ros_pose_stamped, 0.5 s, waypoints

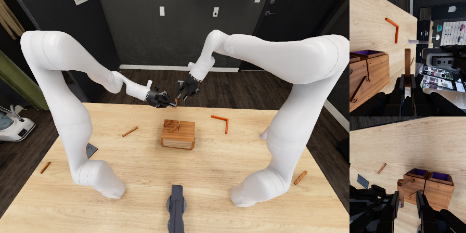R 484 -9 1083, 0 42 -91, 0 -91 -42, 30. L 447 52 1050, -1 -91 -42, 0 -42 91, 8. Camera -83 4 1581, 64 4 -77, 6 -100 0
right_pose: {position: {x: 0.4839, y: -0.0091, z: 1.0826}, orientation: {x: -0.976, y: -0.002, z: 0.002, w: 0.216}}
right_gripper: {position: 0.0301}
left_pose: {position: {x: 0.4469, y: 0.0517, z: 1.0496}, orientation: {x: 0.843, y: -0.002, z: -0.006, w: 0.537}}
left_gripper: {position: 0.0083}

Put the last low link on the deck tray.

right_pose: {position: {x: 0.4840, y: -0.0096, z: 1.0829}, orientation: {x: -0.976, y: 0.003, z: 0.003, w: 0.218}}
left_pose: {position: {x: 0.4477, y: 0.0367, z: 1.0465}, orientation: {x: 0.844, y: 0.001, z: -0.003, w: 0.537}}
left_gripper: {position: 0.0003}
